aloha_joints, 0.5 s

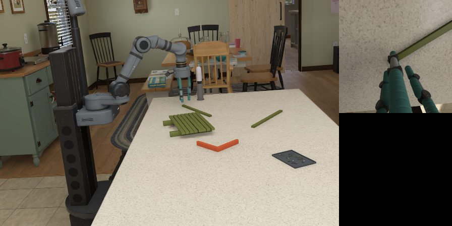R joints 13 -36 26 87 -22 79 -41, 569 123 52, 0 0 -100, 67 -74 0, 46. Torso joints 547. Base. Camera 728 -2238 631, -10 96 -27, 99 8 -8
[0.221, -0.636, 0.460, 1.512, -0.388, 1.376, -0.708, 0.36, 0.547, 0.000, 0.000, 0.000]

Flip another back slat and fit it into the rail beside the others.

[0.282, -0.566, 0.536, 1.343, -0.436, 1.497, -1.380, 0.36, 0.547, 0.000, 0.000, 0.000]
